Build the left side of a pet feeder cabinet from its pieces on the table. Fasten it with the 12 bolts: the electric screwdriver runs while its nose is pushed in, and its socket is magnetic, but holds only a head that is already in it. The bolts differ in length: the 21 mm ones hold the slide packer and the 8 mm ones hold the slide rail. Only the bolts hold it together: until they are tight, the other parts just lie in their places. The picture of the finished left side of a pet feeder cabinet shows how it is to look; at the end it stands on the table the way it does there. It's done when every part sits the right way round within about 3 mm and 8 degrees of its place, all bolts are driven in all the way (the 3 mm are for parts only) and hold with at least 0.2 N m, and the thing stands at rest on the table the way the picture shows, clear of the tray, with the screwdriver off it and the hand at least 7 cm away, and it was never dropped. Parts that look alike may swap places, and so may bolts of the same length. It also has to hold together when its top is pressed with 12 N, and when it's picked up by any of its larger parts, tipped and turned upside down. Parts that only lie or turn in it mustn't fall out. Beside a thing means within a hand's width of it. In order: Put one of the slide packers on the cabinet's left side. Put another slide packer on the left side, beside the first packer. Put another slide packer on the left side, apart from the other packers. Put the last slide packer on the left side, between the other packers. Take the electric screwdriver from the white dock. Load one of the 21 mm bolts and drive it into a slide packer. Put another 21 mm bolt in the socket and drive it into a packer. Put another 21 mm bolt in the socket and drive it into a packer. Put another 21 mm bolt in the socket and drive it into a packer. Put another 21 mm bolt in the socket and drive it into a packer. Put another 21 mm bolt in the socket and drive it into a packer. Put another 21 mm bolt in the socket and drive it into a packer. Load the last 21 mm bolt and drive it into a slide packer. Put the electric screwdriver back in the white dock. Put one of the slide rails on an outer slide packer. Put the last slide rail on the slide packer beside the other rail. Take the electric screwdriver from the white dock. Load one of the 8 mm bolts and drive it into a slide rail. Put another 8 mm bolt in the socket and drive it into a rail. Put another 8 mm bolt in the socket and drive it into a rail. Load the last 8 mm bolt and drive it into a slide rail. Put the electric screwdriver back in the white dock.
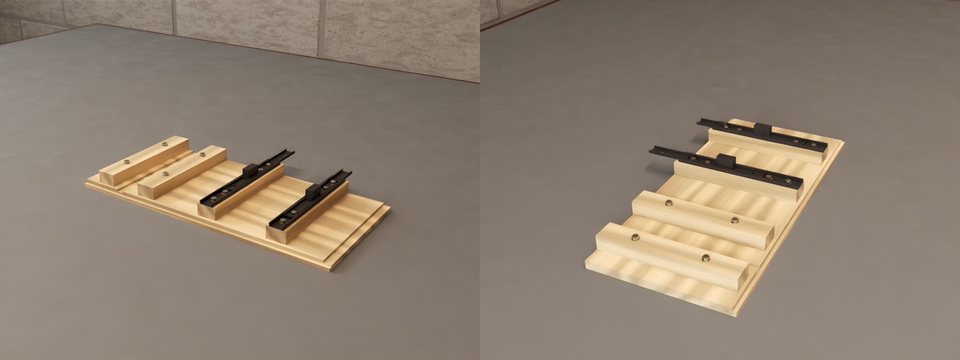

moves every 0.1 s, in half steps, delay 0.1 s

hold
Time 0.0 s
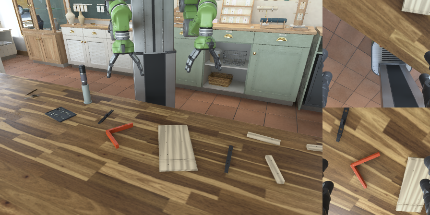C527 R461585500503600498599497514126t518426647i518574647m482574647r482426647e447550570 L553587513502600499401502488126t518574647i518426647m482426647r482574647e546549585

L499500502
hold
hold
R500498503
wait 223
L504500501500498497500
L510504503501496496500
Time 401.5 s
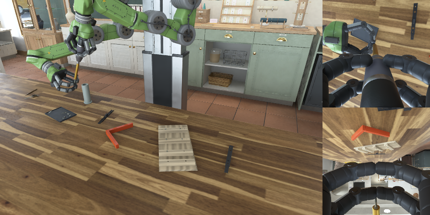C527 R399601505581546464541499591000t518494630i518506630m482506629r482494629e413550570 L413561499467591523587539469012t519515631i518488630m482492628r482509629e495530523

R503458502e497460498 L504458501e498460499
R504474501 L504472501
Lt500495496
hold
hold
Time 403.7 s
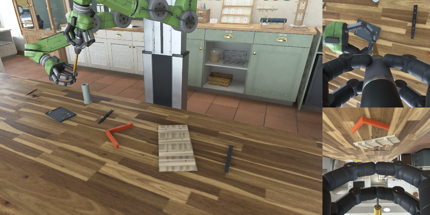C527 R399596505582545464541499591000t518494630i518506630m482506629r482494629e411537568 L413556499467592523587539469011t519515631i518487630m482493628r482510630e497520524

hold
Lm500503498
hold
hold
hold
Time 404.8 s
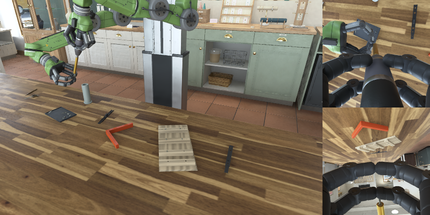C527 R398597506580548464547487587000t518492630i518507630m482507629r482493629e411537568 L413557499467591523587539469011t519515631i518487630m482493628r482510630e497520524

R487520510571548485500e509526505 L506548502r500494497
R484520510574552484500e508514503 L506550499
R484520510574556484500 L506554499
R484520510574558484500 L506552499
R485520509571562485500e504502501 L507552501
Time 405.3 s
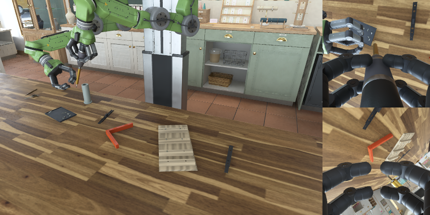C527 R393603509571560464570438535010t518487631i518513631m482513630r482487630e413541570 L413571499467591523587539469011t519514631i518487630m482493628r482510630e498530524

R485520509568564488500 L510552500e508526503
R484522510566566488500 L517548495498500499500
R483518509564568490500e504498501 L526536487
R486524512563570488500 L547530476498502496500
R485520509560572492500 L564516464497504495500
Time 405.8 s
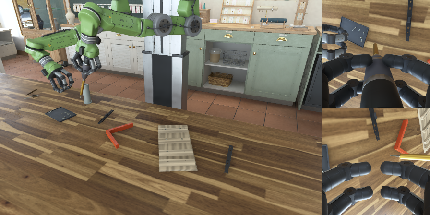C527 R388609512558574466558433454010t518487631i518513631m482513630r482487630e415540570 L417584497467592522587538469011t519514631i518487630m482493628r482510630e501537525

R485520509557574492500 L575508457495504493500
R487522510555578492500e509508502 L580512454493504492500
R484522510552580493500 L581510452493504492500
R483522509549580496500 L581508452495504491500e525498494
R483522509547580496500e507500501 L581508452496504492500
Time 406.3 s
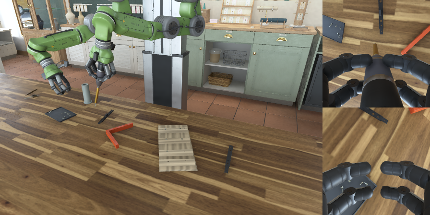C527 R384615514543586471502467406010t518487631i518513631m482513630r482487630e417541571 L436588485473594519588532464011t519514631i518487630m482493628r482510630e509540525

R484524510545582498500 L580510451496506492500
R486524512542586498500e513512503 L581514452495506491500e519502492
R484518510538586500500 L581508452495504491500
R486522512536588500500 L582508455495504491500
R486524512534588502500 L582510455495504491500
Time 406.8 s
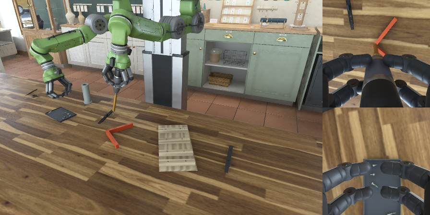C527 R379622516525595481428505431010t518487631i518513631m482513630r482487630e419541571 L459591471482597516588524459011t519514631i518487630m482493628r482509630e516540523

R484522510530590504500e510504500 L580508454495504491500
R484522510528590504500e512512501 L580510454496504492500e516498487
R484522510525592504500e513518503 L580510454496504492500
R484522508522592507500 L580508454493504492500
R484524510519592508500 L579510455495504491500
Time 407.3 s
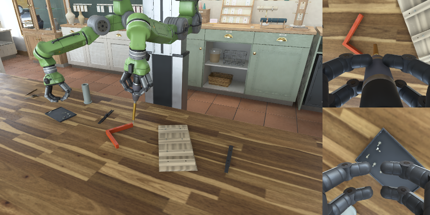C527 R374628518511599491401511506010t518487631i518513631m482513630r482487630e422543572 L480595458489598513588516455011t519514631i518487630m482493628r482509630e520541520

R483520509515592510500 L579510455495504491500
R483522512513592510500 L580512454495506491500
R483524512510592510500 L581512452495506491500
R486526512507588511500 L581510452495504491500
R488528509504580511500e507520501 L580512451495504491500
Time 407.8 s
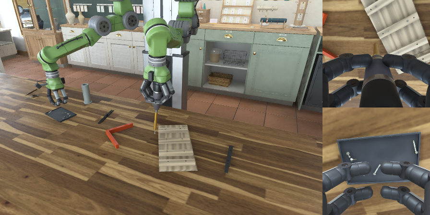C527 R368634520499600498431501572010t518487631i518513631m482513630r482487630e423543571 L499598447496599511587509451011t519514630i518487630m482493628r482509630e523543515

R492530507503558510500 L578510452493504492500e515504471
R496530505502536507500 L579510455496504492500
R496518502499516504500 L571506459495504493500
R502518504 L560514466495504493500r500495497
L539514477495502493500
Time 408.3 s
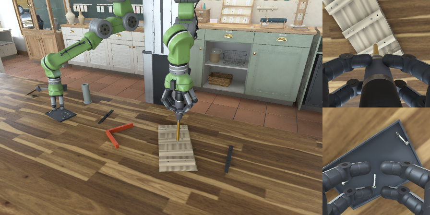C527 R366642521493600501462497593010t518487631i518513631m482513630r482487630e423547571 L520602434503600508585502447011t519514630i518487630m482492628r482509630e528546507

L520512491
R499498502 L507510498
L502506501
hold
hold
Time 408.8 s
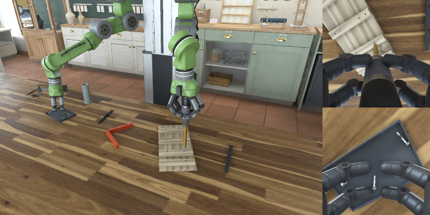C527 R366642521493600501462497593010t518487631i518513631m482513630r482487630e423547571 L523605432504600506585500447011t519514630i518487630m482493628r482509629e528547506

hold
hold
hold
hold
hold
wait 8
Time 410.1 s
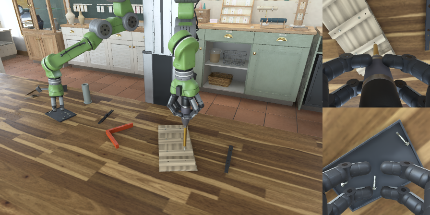C527 R366642521493600501462497592010t518487631i518513631m482513630r482487630e423547571 L522605432504600506585499447011t519514630i518487630m482493628r482509629e528547506

hold
Li500508495
hold
hold
hold
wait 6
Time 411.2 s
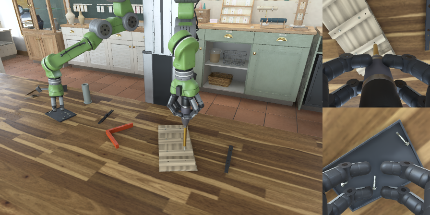C527 R366642521493600501462497592010t518487631i518513631m482513630r482487630e423547571 L522605432504600506585499447011t519514630i518488630m482493628r482509629e528547506

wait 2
L499498504
L499498507
L499500507
L499500504
L499502502
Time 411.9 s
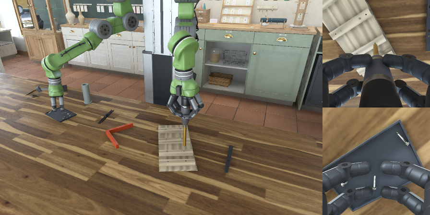C527 R366642521493600501462497592010t518487631i518513631m482513630r482487630e423547571 L522606433504600506585499447011t519514630i518488630m482493628r482509629e528548507

L500504500
L502504501
L503504502
L502504504
L500506503
